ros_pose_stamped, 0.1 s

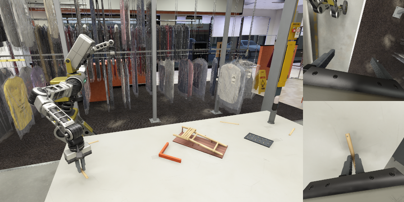R 131 -699 44, 0 0 -100, -87 -49 0, 10. L 361 439 416, 0 0 -100, -1 100 0, 110. Base. Camera 313 -1429 630, 23 91 -34, 97 -25 -2
right_pose: {position: {x: 0.1312, y: -0.6991, z: 0.0442}, orientation: {x: 0.862, y: -0.507, z: 0.002, w: 0.000}}
right_gripper: {position: 0.0101}
left_pose: {position: {x: 0.3606, y: 0.4386, z: 0.4162}, orientation: {x: 0.004, y: -1.000, z: -0.002, w: 0.001}}
left_gripper: {position: 0.1100}
base: {forward: 0.0000, left: 0.0000, turn_left: 0.000}

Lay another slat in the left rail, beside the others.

right_pose: {position: {x: 0.1349, y: -0.6969, z: 0.0802}, orientation: {x: 0.866, y: -0.500, z: 0.002, w: 0.000}}
right_gripper: {position: 0.0079}
left_pose: {position: {x: 0.3606, y: 0.4388, z: 0.4161}, orientation: {x: 0.004, y: -1.000, z: -0.001, w: 0.001}}
